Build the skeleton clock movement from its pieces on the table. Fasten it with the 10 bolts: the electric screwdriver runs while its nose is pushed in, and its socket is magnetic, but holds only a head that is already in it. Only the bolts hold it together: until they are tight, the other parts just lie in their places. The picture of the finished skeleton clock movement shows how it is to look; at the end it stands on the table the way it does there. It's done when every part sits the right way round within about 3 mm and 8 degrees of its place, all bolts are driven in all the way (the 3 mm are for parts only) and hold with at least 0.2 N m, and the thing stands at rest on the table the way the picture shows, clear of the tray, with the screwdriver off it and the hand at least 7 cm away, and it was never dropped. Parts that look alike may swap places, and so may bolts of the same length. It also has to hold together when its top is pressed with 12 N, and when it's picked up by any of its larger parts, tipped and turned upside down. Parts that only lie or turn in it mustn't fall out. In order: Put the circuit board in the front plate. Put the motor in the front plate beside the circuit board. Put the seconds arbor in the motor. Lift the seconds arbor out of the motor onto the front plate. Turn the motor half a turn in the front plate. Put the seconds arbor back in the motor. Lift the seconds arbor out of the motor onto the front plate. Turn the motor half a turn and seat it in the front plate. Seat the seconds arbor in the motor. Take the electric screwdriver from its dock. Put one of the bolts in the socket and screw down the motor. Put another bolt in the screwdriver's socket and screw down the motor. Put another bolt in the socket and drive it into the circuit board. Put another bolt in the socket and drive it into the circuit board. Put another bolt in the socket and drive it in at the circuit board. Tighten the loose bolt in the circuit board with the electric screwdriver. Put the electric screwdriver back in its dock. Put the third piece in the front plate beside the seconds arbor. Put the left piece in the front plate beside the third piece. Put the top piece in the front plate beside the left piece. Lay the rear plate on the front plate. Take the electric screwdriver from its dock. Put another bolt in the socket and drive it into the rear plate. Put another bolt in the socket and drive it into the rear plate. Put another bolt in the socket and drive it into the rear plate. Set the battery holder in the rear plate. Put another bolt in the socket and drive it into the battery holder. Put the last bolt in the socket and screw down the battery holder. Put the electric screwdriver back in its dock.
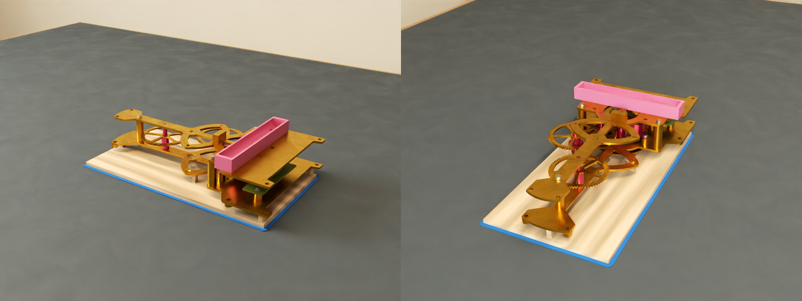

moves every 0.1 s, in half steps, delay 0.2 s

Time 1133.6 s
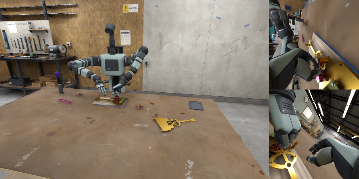C519 R438610529534583456521448417014t513526604i520553605m505553605r491534555e351563597 L460618537495588453599499487000t515469590i516456592m506462554r491464548e520528595

L497498503496500499500
L497498503494500497500t500496498
L500498503493498499500
L500498503494498500500
L500498503494498500500
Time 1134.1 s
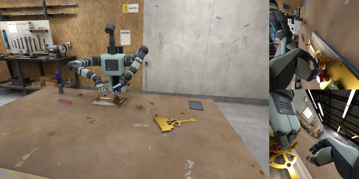C519 R438610529534583456521448417014t513526604i520553605m505553605r491534555e351563597 L460619537497586448599497489000t515469590i516456592m506462554r491464548e520528595

L500498503494498497500
L501498504496498499500
L500498503496500499500
L499498504496500499500
hold
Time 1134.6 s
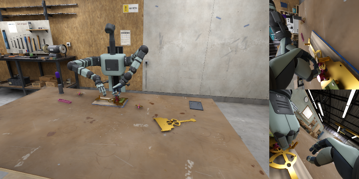C519 R438610529534583456521448417014t513526604i520553605m505553605r491534555e351563597 L460618537498584445599496490000t515469591i516456592m506462554r491464548e520527596

L500500503t500496498
hold
hold
hold
hold
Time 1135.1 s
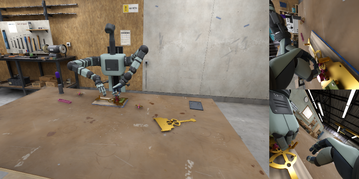C519 R438610529534583456521448417014t513526604i520553605m505553605r491534555e351563597 L460618537498583444599495490000t515469591i516456592m506462554r491464548e520527596

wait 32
L499496501
L497496500499502501500
L499498499499504501500
L501500499500504500500
hold
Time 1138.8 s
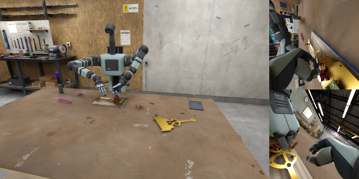C519 R438610529534583456521448417014t513526604i520553605m505553605r491534555e351563597 L460618537497582443599496489000t515469591i516456592m506462554r491464548e520527596

hold
hold
Li501504498
hold
hold
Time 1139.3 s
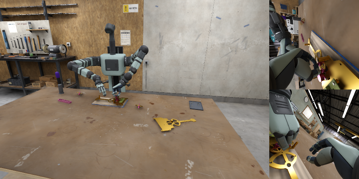C519 R438610529534583456521448417014t513526604i520553605m505553605r491534555e351563597 L460618536497583444599496488000t515469590i516456592m506462554r491464548e520527596

hold
hold
hold
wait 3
Lt500495498
hold
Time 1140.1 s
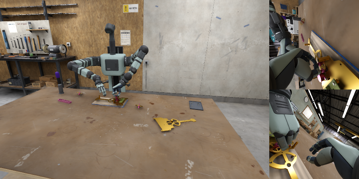C519 R438610529534583456521448417014t513526604i520553605m505553605r491534555e351563597 L460618536497583444599496488000t515469591i516456592m506462554r491464548e520527596

hold
hold
hold
hold
hold
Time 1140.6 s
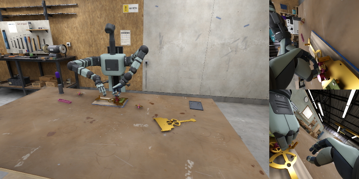C519 R438610529534583456521448417014t513526604i520553605m505553605r491534555e351563597 L460618536497583444599496488000t515469591i516456592m506462554r491464548e520527596

hold
hold
hold
hold
hold
hold
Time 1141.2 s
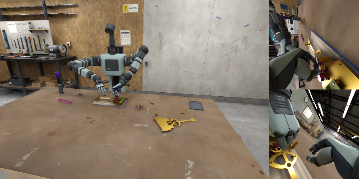C519 R438610529534583456521448417014t513526604i520553605m505553605r491534555e351563597 L460618536497583444599496488000t515469591i516456592m506462554r491464548e520527596

Lt501495498
hold
hold
hold
hold
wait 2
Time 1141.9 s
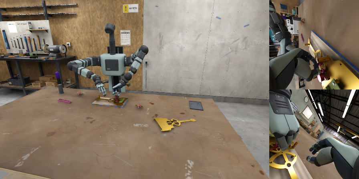C519 R438610529534583456521448417014t513526604i520553605m505553605r491534555e351563597 L460618536497583444599496488000t515469591i516456592m506462554r491464548e520527596

hold
hold
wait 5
L499498501
L499498501497498500500
L499498501496496501500
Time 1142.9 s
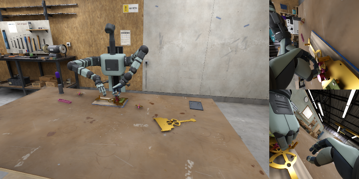C519 R438610529534583456521448417014t513526604i520553605m505553605r491534555e351563597 L460618536497583444599496488000t515469591i516456592m506462554r491464548e520527596

L500498503497496503500t501495497
L500498503499496501500
L500498503496496501500
L500498503496496501500
L501500501496494501500
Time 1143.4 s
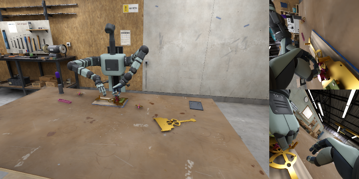C519 R438610529534583456521448417014t513526604i520553605m505553605r491534555e351563597 L460618536498581441600497492000t515469591i516456592m506462554r491464548e521528596

hold
L500500503497496500500
L500498503496494501500
L500498503497494503500
L497498503497496503500
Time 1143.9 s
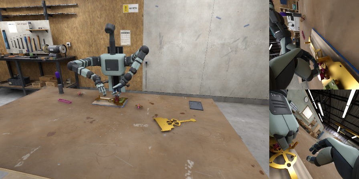C519 R438610529534583456521448417014t513526604i520553605m505553605r491534555e351563597 L460618536499579439600498496000t515469591i516456592m506462554r491464548e522528596

L499500501496496501500
L499500501496496501500
L500500503496494501500i500503498
hold
L500498503499496501500
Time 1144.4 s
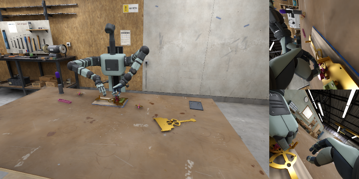C519 R438610529534583456521448417014t513526604i520553605m505553605r491534555e351563597 L460618536500577436600500500000t515469591i516456592m506462554r491464548e522529596

L500498503497494503500
L500500503496494501500
L499500504496496501500
L497498503496496501500
L499496501496496501500
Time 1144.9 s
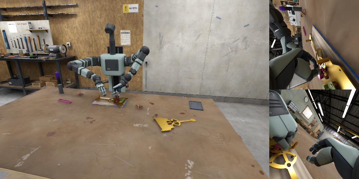C519 R438610529534583456521448417014t513526604i520553605m505553605r491534555e351563597 L460619536502575434600501505000t515469591i516456592m506462554r491464548e523529596

L499498501499496501500
L500498503499496501500
hold
hold
L500498500
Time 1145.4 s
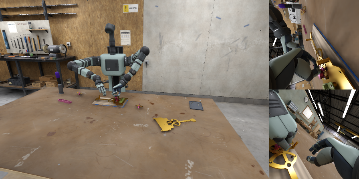C519 R438610529534583456521448417014t513526604i520553605m505553605r491534555e351563597 L460618537504574433600503509000t515469591i516456592m506462554r491464548e523530596

hold
hold
hold
hold
hold
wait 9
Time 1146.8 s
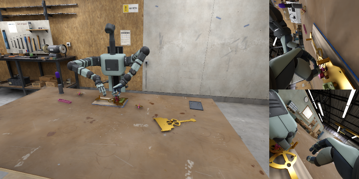C519 R438610529534583456521448417014t513526604i520553605m505553605r491534555e351563597 L460618536504574433600503509000t515469591i516456592m506462554r491464548e523530596

hold
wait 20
L500500503499502499500
L500500503499504499500
L500500503499504499500
L500498503499504499500
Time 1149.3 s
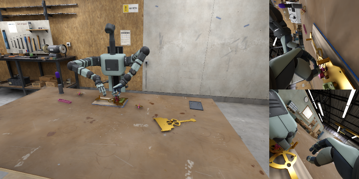C519 R438610529534583456521448417014t513526604i520553605m505553605r491534555e351563597 L460618536503574433600503508000t515469591i516456592m506462554r491464548e523530596

L500498503497506497500
L500498503497506497500
L500498503499506499500i501503499
L500498503499506499500
L500500503499506499500
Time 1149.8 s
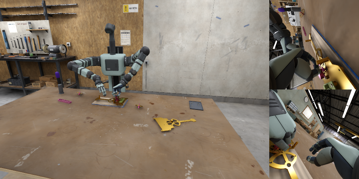C519 R438610529534583456521448417014t513526604i520553605m505553605r491534555e351563597 L460619537501573431600501503000t515469591i516456592m506462554r491464548e523530596

L500500503499504499500
L500498503499504499500
L500498503497506497500i500504498
L499498501497506497500
L499498501499506499500
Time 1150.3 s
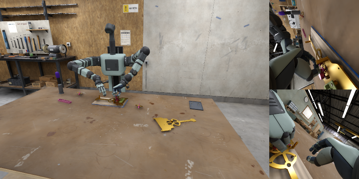C519 R438610529534583456521448417014t513526604i520553605m505553605r491534555e351563597 L460618537499572430600500498000t515468591i516456592m506462554r491464548e524530596

L500498503499506499500
L500498503499506499500
L500498503499504499500
L500498503499504499500
L500498503497506497500
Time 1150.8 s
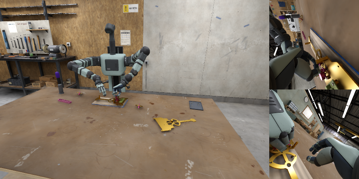C519 R438610529534583456521448417014t513526604i520553605m505553605r491534555e351563597 L460618537496571429600498493000t515469591i516456592m506462554r491464548e524530596

L501498501497506497500
L500498503499506499500
L500498503499504499500
L500500503499504499500
L499500501499506499500e504508499
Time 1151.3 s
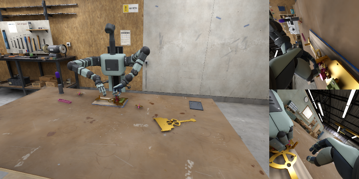C519 R438610529534583456521448417014t513526604i520553605m505553605r491534555e351563597 L460618537494569428599496488000t515469591i516456592m506462554r491464548e524530596

L499500501499506499500
L500498503499506499500
L500498503497506497500
L499498501497506497500
L499498501499504499500
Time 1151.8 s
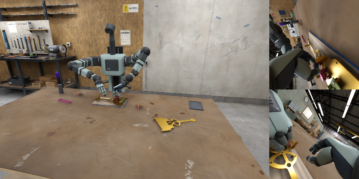C519 R438610529534583456521448417014t513526604i520553605m505553605r491534555e351563597 L460618537491569428598494483000t515469591i516456592m506462554r491464548e525530596

L501498501499504499500
L501498501499506499500
L500498503
L500500503499502499500
hold
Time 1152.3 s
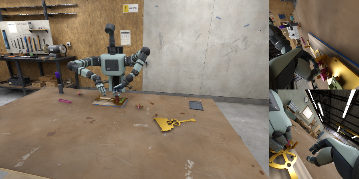C519 R438610529534583456521448417014t513526604i520553605m505553605r491534555e351563597 L460618537489568427597492478000t515469591i516456592m506462554r491464548e525530596

hold
hold
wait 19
Lt501496498
hold
hold
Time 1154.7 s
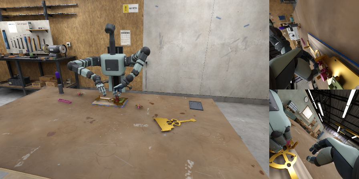C519 R438610529534583456521448417014t513526604i520553605m505553605r491534555e351563597 L460619537489567427597492477000t515469591i516456592m506462554r491464548e524530596

hold
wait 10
L499498501499500501500
L499498501499498501500
L499498501499496501500
L500498500500496503500
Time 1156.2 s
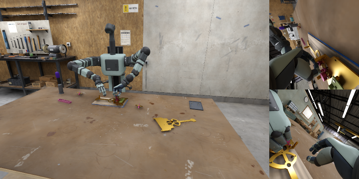C519 R438610529534583456521448417014t513526604i520553605m505553605r491534555e351563597 L460619537489567426597492478000t515469591i516456592m506462554r491464548e525531596

L500498500499496504500
L501498501499496504500
L500498503499496501500
L499498501499494501500
L496498501499494504500
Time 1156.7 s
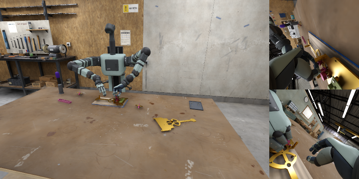C519 R438610529534583456521448417014t513526604i520553605m505553605r491534555e351563597 L460618537489566426598495482000t515469591i516456592m506462554r491464548e526532596

L497498503499494504500
hold
L500498503499496501500
L499500501499496501500
L499500504500496503500
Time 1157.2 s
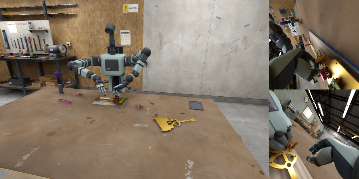C519 R438610529534583456521448417014t513526604i520553605m505553605r491534555e351563597 L460618537491565425599497486000t516469591i516456592m506462554r491464548e526532596

L500498503
hold
Lt500496497
hold
hold
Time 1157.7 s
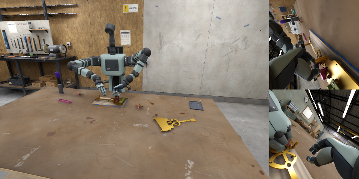C519 R438610529534583456521448417014t513526604i520553605m505553605r491534555e351563597 L460618537492565424599499488000t516469591i516456592m506462554r491464548e526533596

hold
hold
hold
hold
hold
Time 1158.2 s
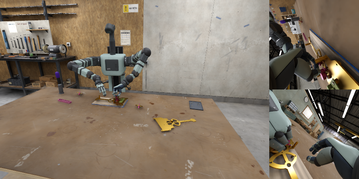C519 R438610529534583456521448417014t513526604i520553605m505553605r491534555e351563597 L460618537492565424599499488000t515469591i516456592m506462554r491464548e526533596

hold
Li501504498
hold
hold
Lt500495498
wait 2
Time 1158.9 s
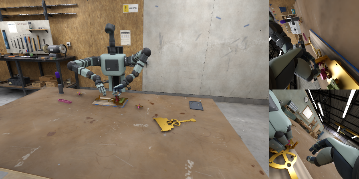C519 R438610529534583456521448417014t513526604i520553605m505553605r491534555e351563597 L460618537492565424599499488000t515469591i516456592m506462554r491464548e526533596

hold
hold
hold
hold
hold
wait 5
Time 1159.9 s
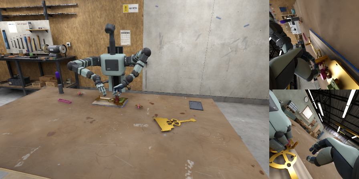C519 R438610529534583456521448417014t513526604i520553605m505553605r491534555e351563597 L460618537492565424599499488000t515469591i516456592m506462554r491464548e526533596

hold
hold
hold
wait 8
L499498501499498499500
L499498501499496499500
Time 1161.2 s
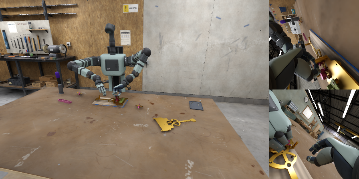C519 R438610529534583456521448417014t513526604i520553605m505553605r491534555e351563597 L460618537492565424599499488000t515469591i516456592m506462554r491464548e526533596

L500498503500494500500
L500498503500494500500
L499498501500494500500t501495497
L499498501500494500500
L499498501500494500500
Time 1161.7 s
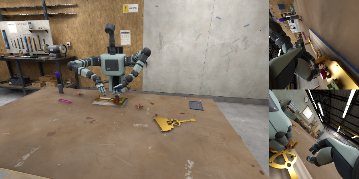C519 R438610529534583456521448417014t513526604i520553605m505553605r491534555e351563597 L460618537496565424600498493000t515469591i516456592m506462554r491464548e526532596

L499498501500494500500
L499498501500494500500
L500498503499494499500
L500498503499494499500
L500498500500494500500
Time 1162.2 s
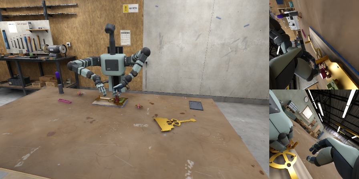C519 R438610529534583456521448417014t513526604i520553605m505553605r491534555e351563597 L460618537501565424600498499000t515469591i516456592m506462554r491464548e525532596

L499498499500494500500
L500500500500494500500
L500500503500494500500
L500500503500494500500i500503498
L499498501
